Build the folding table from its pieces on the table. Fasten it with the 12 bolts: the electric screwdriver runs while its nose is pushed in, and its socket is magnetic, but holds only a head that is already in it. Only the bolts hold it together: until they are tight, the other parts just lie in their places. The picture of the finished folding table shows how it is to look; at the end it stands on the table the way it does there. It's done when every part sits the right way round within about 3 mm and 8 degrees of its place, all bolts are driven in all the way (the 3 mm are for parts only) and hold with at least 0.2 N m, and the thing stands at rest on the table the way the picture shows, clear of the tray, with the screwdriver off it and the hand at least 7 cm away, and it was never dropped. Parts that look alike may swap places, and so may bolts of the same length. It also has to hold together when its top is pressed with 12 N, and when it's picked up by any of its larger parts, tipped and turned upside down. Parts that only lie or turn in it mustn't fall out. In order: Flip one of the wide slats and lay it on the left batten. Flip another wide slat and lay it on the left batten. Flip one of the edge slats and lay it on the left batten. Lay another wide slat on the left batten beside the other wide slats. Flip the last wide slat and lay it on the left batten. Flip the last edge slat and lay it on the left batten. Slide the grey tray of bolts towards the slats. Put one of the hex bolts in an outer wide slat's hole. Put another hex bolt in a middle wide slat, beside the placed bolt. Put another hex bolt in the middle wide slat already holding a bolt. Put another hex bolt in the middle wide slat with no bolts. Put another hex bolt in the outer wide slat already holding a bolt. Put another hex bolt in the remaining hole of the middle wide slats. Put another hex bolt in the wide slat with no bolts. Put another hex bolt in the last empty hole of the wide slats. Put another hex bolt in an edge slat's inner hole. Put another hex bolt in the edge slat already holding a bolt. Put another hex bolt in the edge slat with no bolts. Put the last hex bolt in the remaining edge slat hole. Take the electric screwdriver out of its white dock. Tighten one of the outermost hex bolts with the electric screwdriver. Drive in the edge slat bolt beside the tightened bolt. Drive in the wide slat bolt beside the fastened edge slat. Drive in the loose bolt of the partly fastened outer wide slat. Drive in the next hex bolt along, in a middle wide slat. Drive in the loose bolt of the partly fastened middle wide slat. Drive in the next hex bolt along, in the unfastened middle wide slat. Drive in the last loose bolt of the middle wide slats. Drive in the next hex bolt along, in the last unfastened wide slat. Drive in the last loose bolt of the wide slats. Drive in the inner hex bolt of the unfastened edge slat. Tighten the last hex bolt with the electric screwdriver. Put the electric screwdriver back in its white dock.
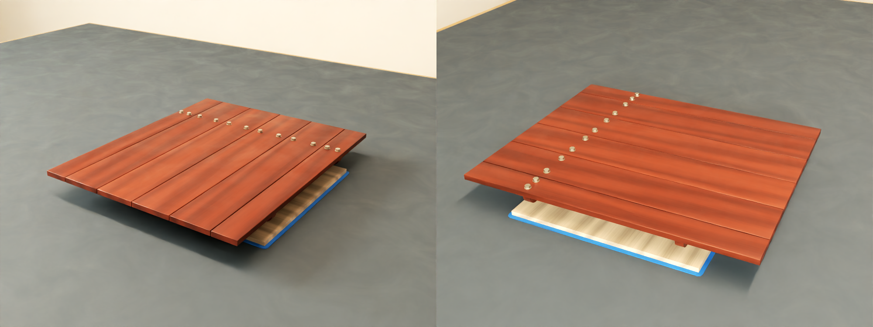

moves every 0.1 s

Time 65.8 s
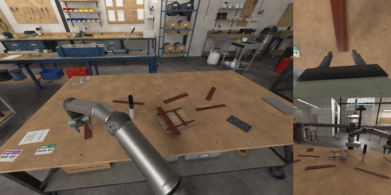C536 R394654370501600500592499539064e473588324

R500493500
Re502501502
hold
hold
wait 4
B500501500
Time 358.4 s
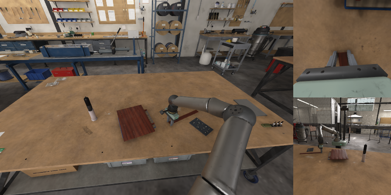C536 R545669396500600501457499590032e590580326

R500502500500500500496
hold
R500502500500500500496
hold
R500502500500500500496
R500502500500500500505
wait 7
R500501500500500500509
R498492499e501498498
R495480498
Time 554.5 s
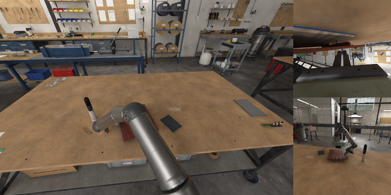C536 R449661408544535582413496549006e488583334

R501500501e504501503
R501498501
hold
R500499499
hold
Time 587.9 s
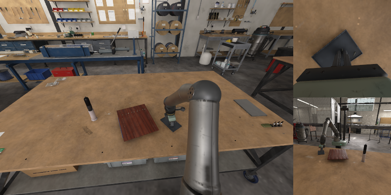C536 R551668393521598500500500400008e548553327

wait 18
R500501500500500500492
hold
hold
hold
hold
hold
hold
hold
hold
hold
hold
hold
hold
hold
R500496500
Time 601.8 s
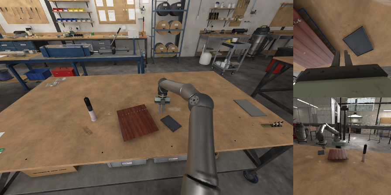C536 R529649408500596470600502506013e559574340

R519499484515464503500
R519499484515465506500
R518499484514465508500
R519499484513464509500e540487465
R518504485511465511500
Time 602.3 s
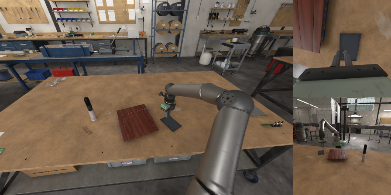C536 R539648397500600500573501569013e577560321

R518510484510466512500
R514520488507472511500
R510529492504480508500
R505532496502489505500e521525502
R503528497501495502500
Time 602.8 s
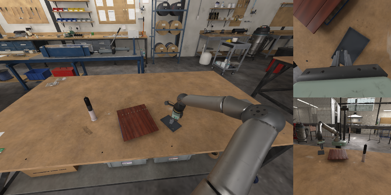C536 R546660391481598507535500594013e596570313

R501520499
R500511500
R501506500
R500504500
R500502500
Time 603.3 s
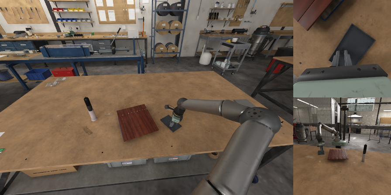C536 R546666390481598507534500594013e597573315

R500502500
R500503500
R500503500
R500503500
R500503500
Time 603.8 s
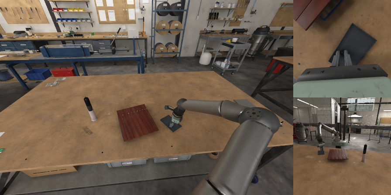C536 R546668391481598507534500594013e597574316

R500503500
hold
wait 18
R500501499500500500487
hold
hold
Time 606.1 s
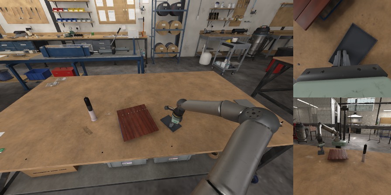C536 R546668390481598507534500594006e597574316

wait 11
R500500500
R500490501
R500478502
R496466502499498498500e494486495
R489459503498495495500
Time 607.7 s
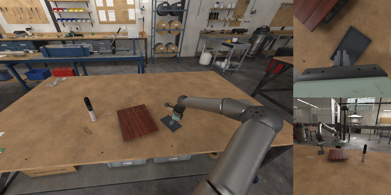C536 R545659391482598507533500594006e596570314

R478462504498491491500
R469471506497488488500
R464484508497486486500e460493526
R462494509498485485500
R460497509500484484500
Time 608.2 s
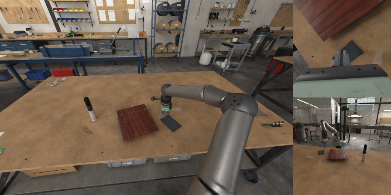C536 R527646394503600500510499599006e576563324

R459497509501484483500
R460498509501484483500e453503523
R460497509502484483500
R459497509504484484500
R459498510505484484500
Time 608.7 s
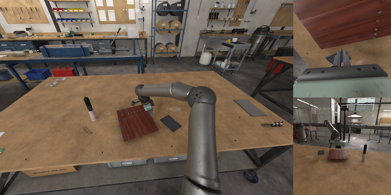C536 R506646398531595507482498598006e550564336

R460499509505484484500e454509512
R459499508506484485500
R459500507508484485500
R458500508508483485500
R457499508509483486500e458512501
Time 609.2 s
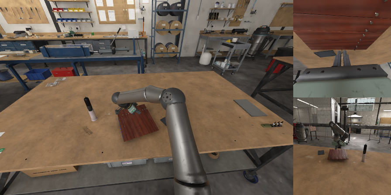C536 R481646401553578533450497586006e524569340

R456498508510483487500
R457498507512483487500
R457499506513483487500
R457501507513483488500e465514495
R457504508513483489500
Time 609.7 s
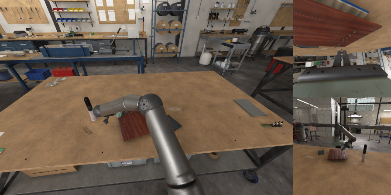C536 R457647404553554565424496565006e503575337

R463513507513485491500
R469521504511487493500
R482524503506492496500
R493522501503496499500e493517504
R499515501
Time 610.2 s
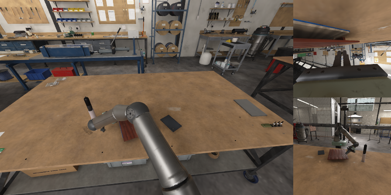C536 R444657406544537582413496549006e491585337

R500508501
R501503500
R501503500
R501503500
hold
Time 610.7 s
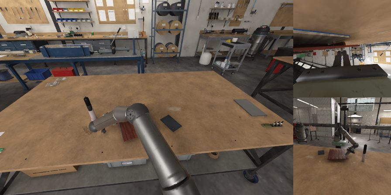C536 R444660406544537582413496549006e491587337

R500502499
R500503499
R500504500
R501503500
hold
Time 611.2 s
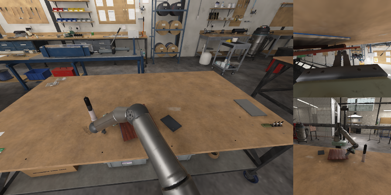C536 R444662405544537582413496549006e490588337

R500500500
hold
hold
hold
hold
